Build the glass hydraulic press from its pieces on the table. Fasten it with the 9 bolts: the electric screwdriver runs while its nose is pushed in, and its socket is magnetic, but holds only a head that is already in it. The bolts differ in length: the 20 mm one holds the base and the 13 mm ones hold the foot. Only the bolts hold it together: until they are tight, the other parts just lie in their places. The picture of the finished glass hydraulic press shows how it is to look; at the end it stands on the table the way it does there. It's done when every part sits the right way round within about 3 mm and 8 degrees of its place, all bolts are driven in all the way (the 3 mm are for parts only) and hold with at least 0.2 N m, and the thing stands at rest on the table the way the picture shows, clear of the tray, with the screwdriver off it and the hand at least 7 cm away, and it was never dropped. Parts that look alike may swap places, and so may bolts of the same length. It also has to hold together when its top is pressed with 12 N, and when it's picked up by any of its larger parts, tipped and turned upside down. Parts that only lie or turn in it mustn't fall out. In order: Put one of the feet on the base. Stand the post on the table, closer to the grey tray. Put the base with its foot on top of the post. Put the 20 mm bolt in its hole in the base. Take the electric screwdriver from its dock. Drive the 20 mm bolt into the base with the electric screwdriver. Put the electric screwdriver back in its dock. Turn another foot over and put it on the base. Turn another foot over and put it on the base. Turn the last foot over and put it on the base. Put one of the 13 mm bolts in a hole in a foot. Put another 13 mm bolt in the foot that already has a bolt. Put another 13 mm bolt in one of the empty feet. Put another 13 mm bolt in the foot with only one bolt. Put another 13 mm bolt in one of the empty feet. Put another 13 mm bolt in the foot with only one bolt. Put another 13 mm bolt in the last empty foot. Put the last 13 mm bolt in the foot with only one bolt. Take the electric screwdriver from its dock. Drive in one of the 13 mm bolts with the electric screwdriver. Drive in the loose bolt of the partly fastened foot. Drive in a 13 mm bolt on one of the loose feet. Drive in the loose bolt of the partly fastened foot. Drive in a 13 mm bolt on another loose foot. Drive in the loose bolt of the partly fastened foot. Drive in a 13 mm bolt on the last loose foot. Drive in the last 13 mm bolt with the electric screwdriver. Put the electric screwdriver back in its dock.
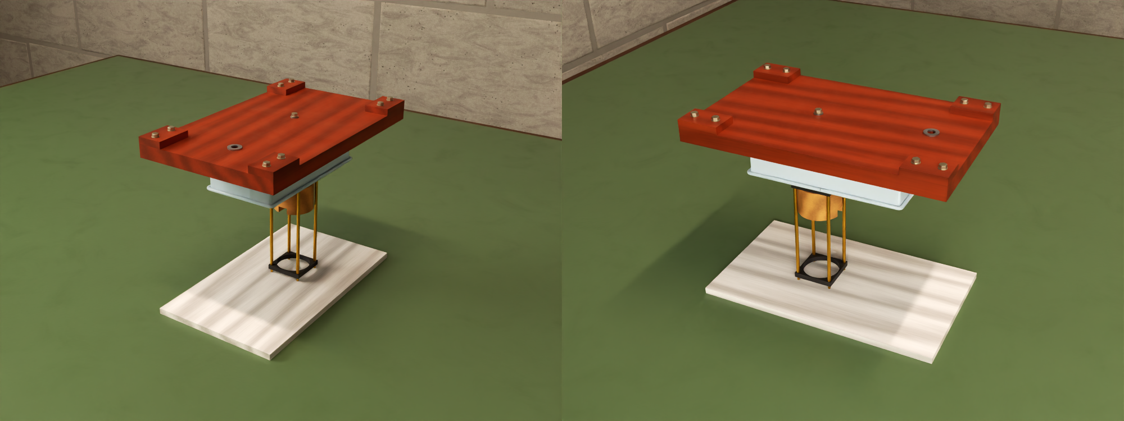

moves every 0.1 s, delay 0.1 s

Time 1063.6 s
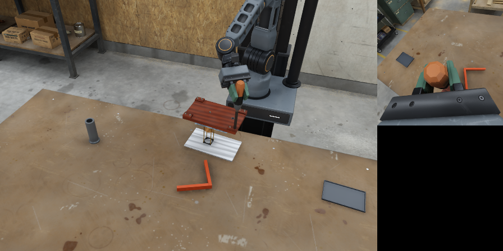C541 R551666476522548415403500475029e587603577

hold
R500502500500499500500
R501500500500496500500
R501497500500495500500
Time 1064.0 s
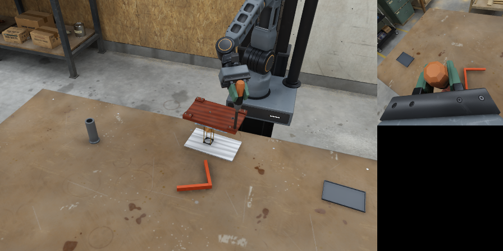C541 R551666476523548416404500474029e587603577

R501495499
R500492499500499500500
R500489500
R500492501
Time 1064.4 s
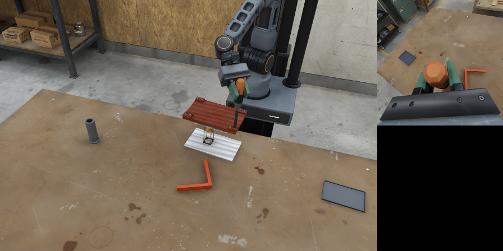C541 R552663475526549417405500470029e587603577

hold
hold
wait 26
R500498500
R500496500
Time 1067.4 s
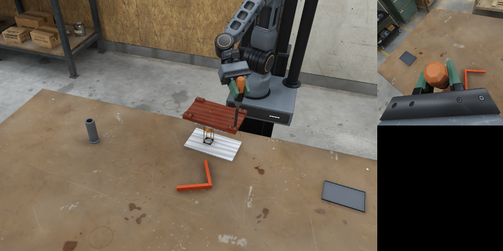C541 R552662476526549417405500470029e587603577

R502495502500498500500
R504495507500495500500
R507496512500492500500
R509497515500489500500
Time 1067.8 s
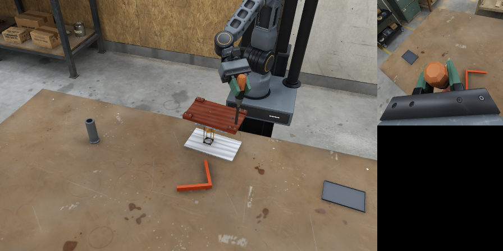C541 R553660477530549418406500465029e588603578

R511498518500487500500
R511498521500485500500
R512498524500483500500
R513498524500483500500
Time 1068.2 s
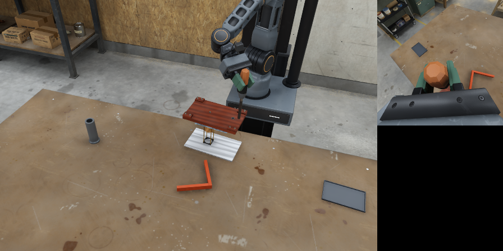C541 R558659486546549425415500448029e589604579

R513499524500483500500
R513499524500483499500
R512499523500484499500
R511499522500485500500
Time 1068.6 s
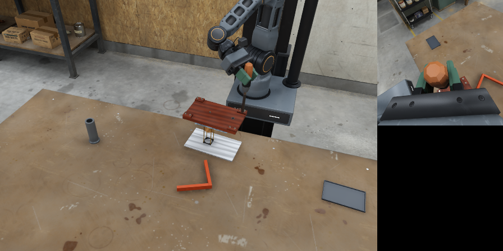C541 R563659496563548439430500429029e590604579

R509500519500487500500
R507501515500489500500
R505503510500493500500
R503505505500497500500
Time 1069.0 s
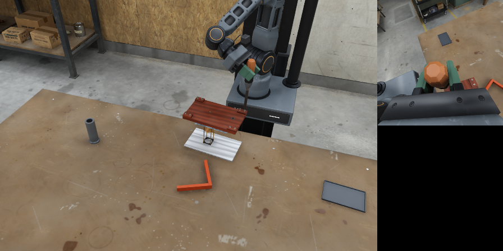C541 R567659503572548450443500418029e590604579

R501505501
hold
hold
hold
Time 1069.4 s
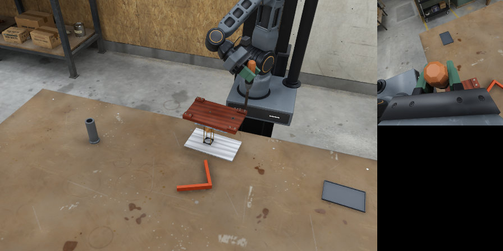C541 R567661504573548451444500417029e590604578

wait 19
R499501500
R499504500
R499507501
R500507501
R500505500
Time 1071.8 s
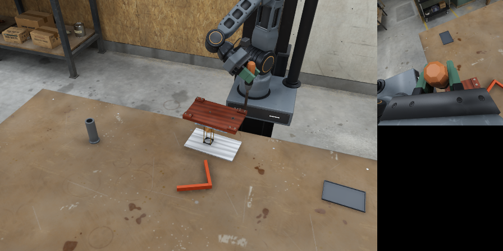C541 R567663504573548451444500417029e589603578

R500504500
hold
hold
hold
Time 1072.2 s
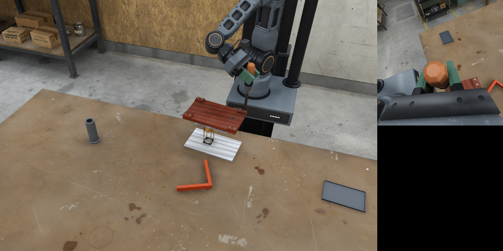C541 R567664504573548451444500417029e589603577

hold
hold
R500502500
hold
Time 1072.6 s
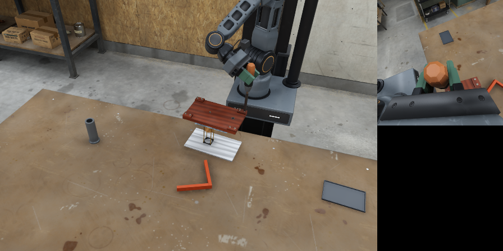C541 R567664504573548451444500417029e589603577

R500502500
R500502500
R500503500
hold
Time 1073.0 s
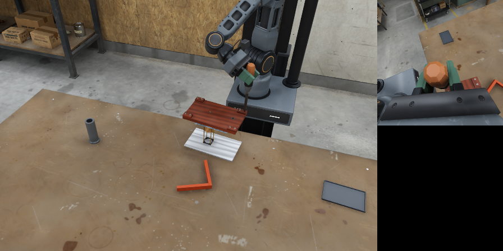C541 R567664504573548451444500417029e589603577

hold
hold
hold
hold
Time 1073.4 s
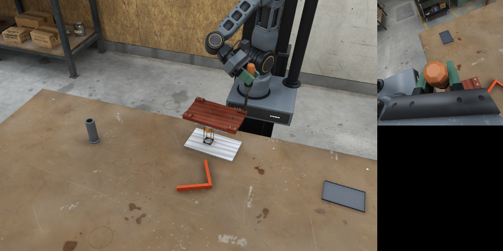C541 R567665504573548451444500417029e589603577

hold
hold
hold
R500503500
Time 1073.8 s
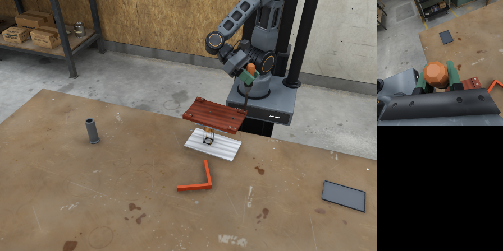C541 R567665504573548451444500417029e589603577

hold
R500502500
hold
R500502500
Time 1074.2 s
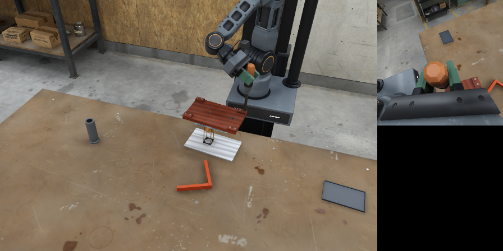C541 R567665504573548451444500417029e588603577

hold
R500503500
hold
hold
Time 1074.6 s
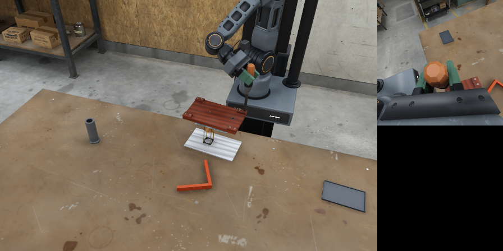C541 R567665504573548451444500417029e588603577

hold
hold
hold
hold
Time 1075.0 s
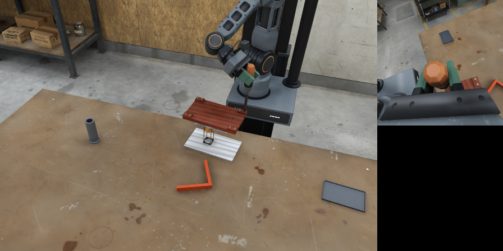C541 R567665504573548451444500417029e588603577

R500503500
hold
hold
hold
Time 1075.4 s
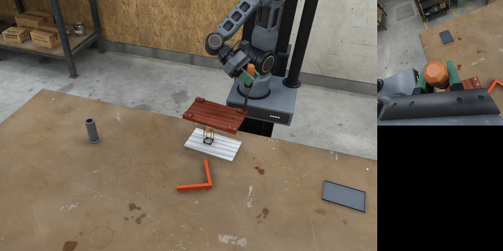C541 R567665504573548451444500417029e588603577

hold
hold
R500503500
hold
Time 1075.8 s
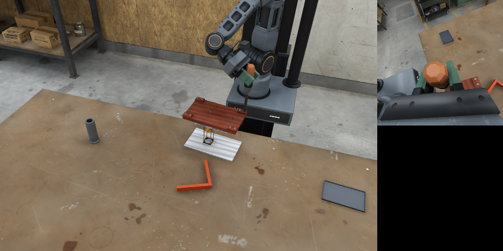C541 R567665504573548451444500417029e588603577

hold
hold
hold
hold
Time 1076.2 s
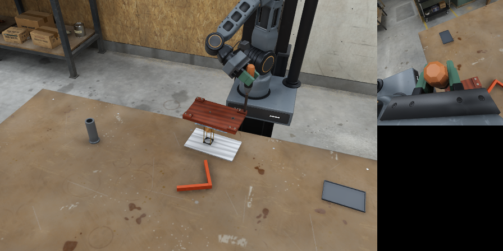C541 R567665504573548451444500417029e588603577

hold
R500503500
hold
hold
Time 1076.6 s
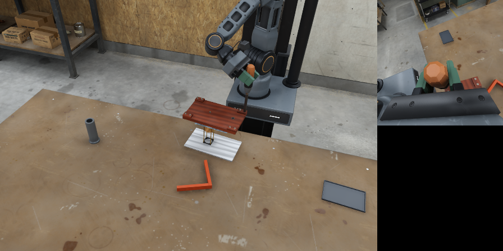C541 R567666504573548451444500417029e588603577

hold
hold
hold
hold
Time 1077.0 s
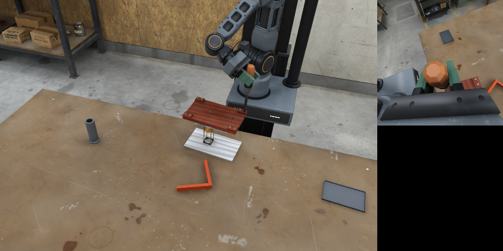C541 R567666504573548452445500416029e588603576

R500503500
hold
hold
hold
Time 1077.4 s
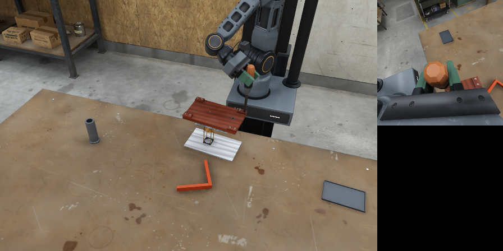C541 R567666504573548451444500417029e588603577

hold
hold
hold
R500501500501499500500
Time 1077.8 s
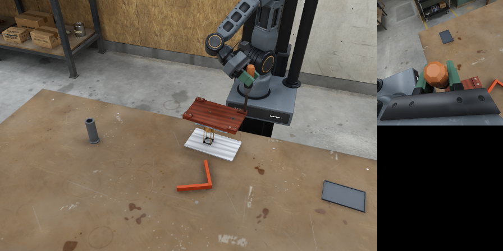C541 R567666504573548451444500417029e588603577

R500499500501496500500
R501497500501495500500
R501495500500496500500
R500492501
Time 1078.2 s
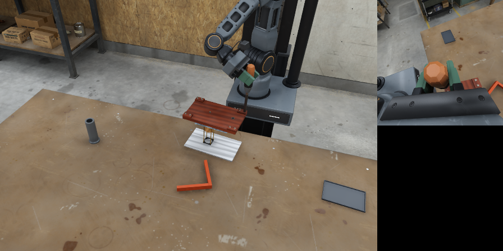C541 R567665504575548455448501415029e587603576

R499489501500500500500
R497490502
R493493505
R490496507
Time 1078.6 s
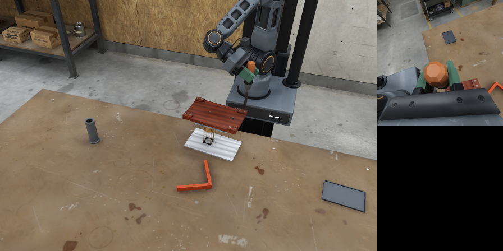C541 R566662504575548456449500414029e588603577

R491499506
R494500504
R497500502
hold
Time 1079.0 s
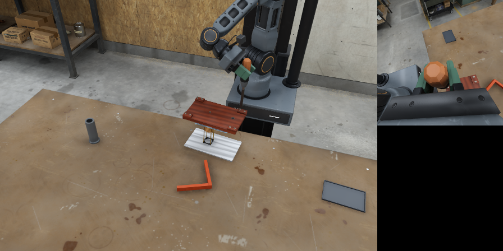C541 R563661507575548456449501414029e587603576

hold
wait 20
R500501500
R500503499
R499505498
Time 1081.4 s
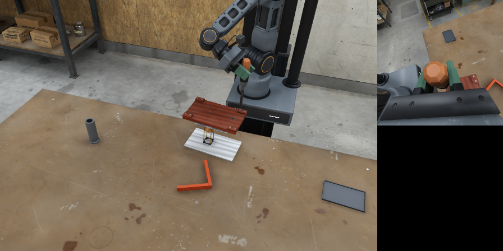C541 R563661507575548456449500414029e587603576

R499506499
R500506500
R500505500
R500504500
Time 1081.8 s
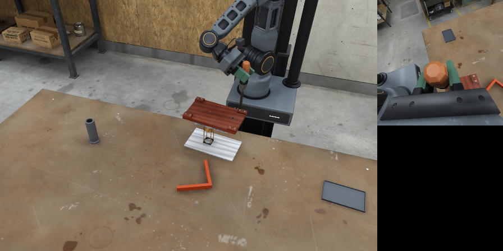C541 R563663507575548455449500414029e586603575

hold
hold
hold
R500502501
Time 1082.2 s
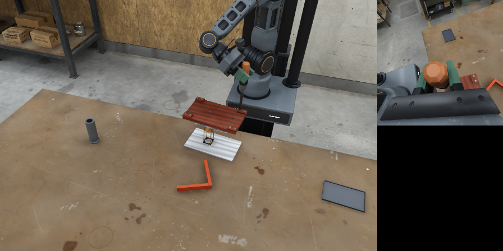C541 R563664506575548455449500414029e586603575

hold
R500503500
hold
hold
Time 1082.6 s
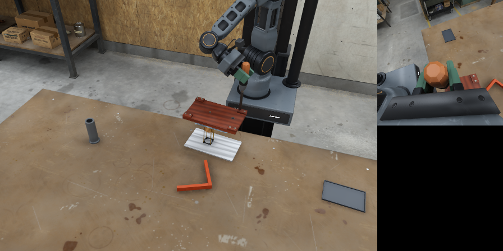C541 R563664506575548455449500414029e586603574

hold
hold
hold
hold
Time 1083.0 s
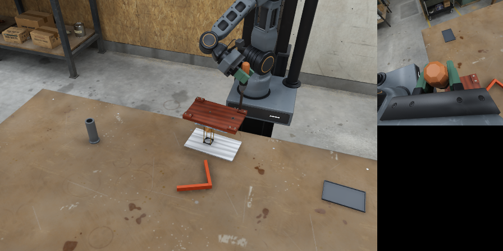C541 R563664506575548455449500414029e585603574

hold
hold
hold
hold
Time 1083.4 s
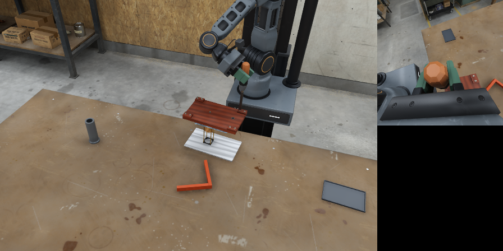C541 R563664506575548455449500414029e585603574

R501503501
hold
hold
R500502500
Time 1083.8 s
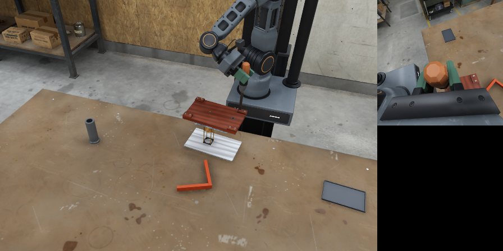C541 R563665507575548455449499414029e586603574

hold
hold
hold
R501503500
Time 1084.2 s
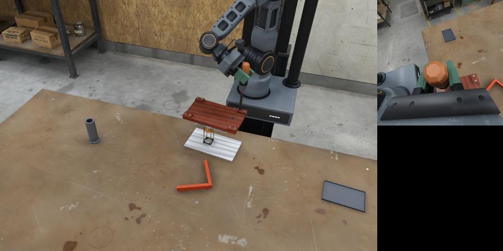C541 R563665506575548455449500414029e585603574

hold
hold
hold
hold
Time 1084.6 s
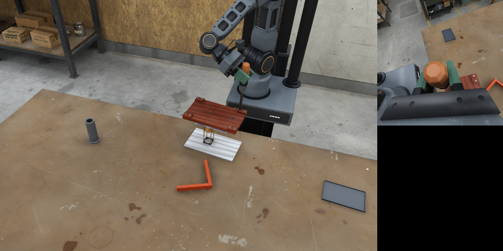C541 R563665506575548455449500414029e585603574

hold
R500503501
hold
R500502500
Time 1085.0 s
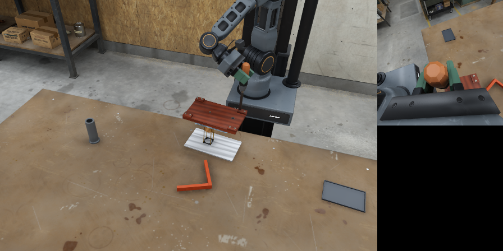C541 R563665506575548455449500414029e585603574

hold
R501503500
hold
hold
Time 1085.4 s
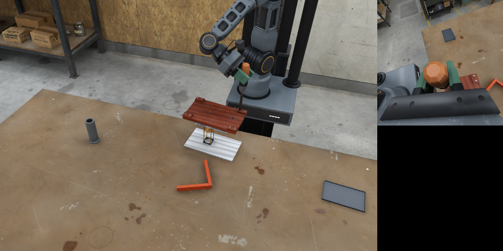C541 R563665506575548455449500414029e585603574

hold
hold
hold
hold
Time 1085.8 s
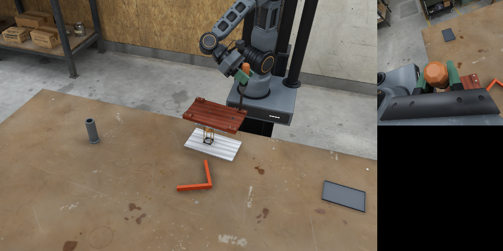C541 R563665506575548455449500414029e585603574

R500503500
hold
hold
hold
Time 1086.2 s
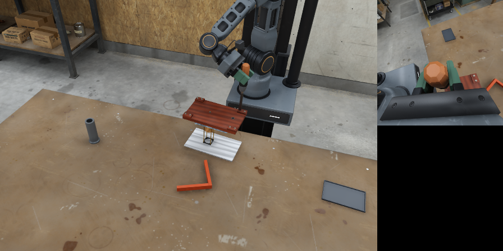C541 R563665506575548455449500414029e585603574

hold
hold
hold
hold
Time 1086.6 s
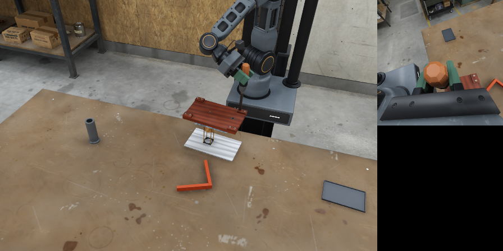C541 R563666506575548455449500414029e585603574

R500503501
hold
hold
R501502500
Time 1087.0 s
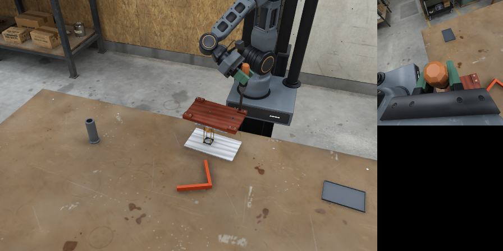C541 R562666507575548455449500414029e585603574

hold
R500503500
hold
hold
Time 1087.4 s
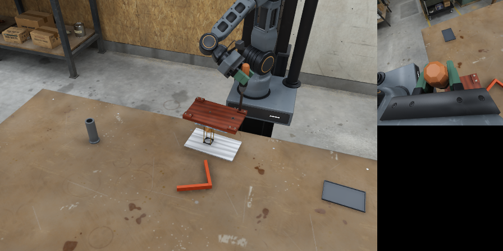C541 R563666506575548455449500414029e585603574

hold
hold
hold
hold
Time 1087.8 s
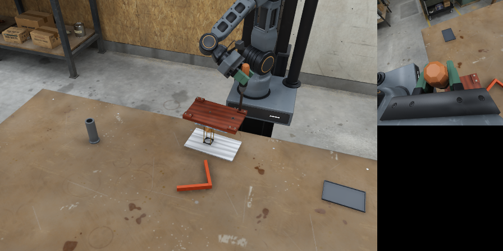C541 R563666506575548455449500414029e585603574

hold
hold
hold
hold
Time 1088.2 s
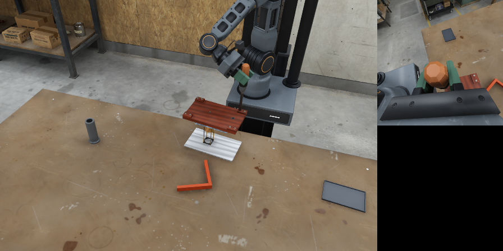C541 R563666506575548455449500414029e585603574

R501501500501498500500
R501498501501495500500
R501495501501495500500
R500494501
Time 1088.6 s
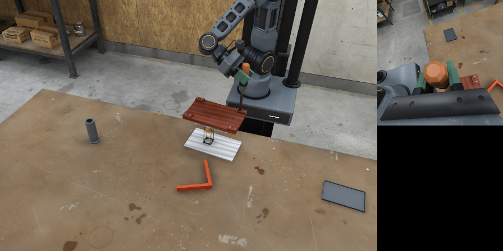C541 R563665507577548459453500412029e584603573

R500491501
R500490501
R500493500
hold
